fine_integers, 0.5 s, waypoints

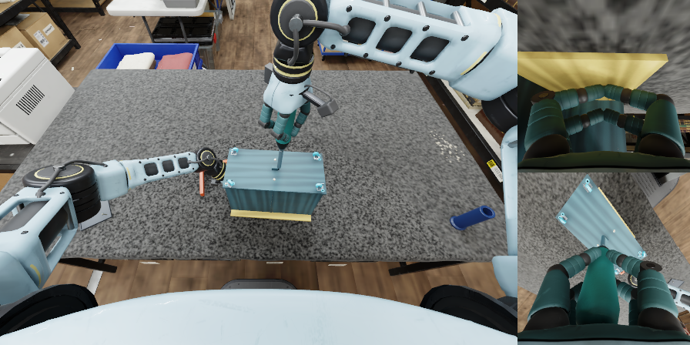R 434 -51 1110, 5 0 -100, -70 71 -3, 5, tips 22 -11 128, 19 11 128, -19 4 126, -19 -8 127. L 463 21 775, -5 -67 -74, 100 -6 0, 0, tips 19 6 108, 19 -6 107, -19 -6 108, -19 6 108. Base. Head 0 58. Camera 123 0 1437, 53 0 -85, 0 -100 0
43402,-5055,111044,-11743,28667,-245,513,2247,-1063,12800,1857,1069,12835,-1857,388,12582,-1857,-819,12717,46279,2137,77535,18579,17453,-7184,0,1857,618,10787,1857,-560,10743,-1857,-609,10774,-1857,579,10784,0,0,0,11,10132

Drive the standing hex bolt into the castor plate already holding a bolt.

43368,-5008,110367,-11745,28673,-212,0,1839,810,11782,1857,-2029,10731,-1857,-1978,10916,-1857,1828,10907,46293,2138,77521,18577,17450,-7186,0,1859,419,10646,1857,-151,10489,-1857,-231,10484,-1857,231,10483,3,1,-2,1,10126
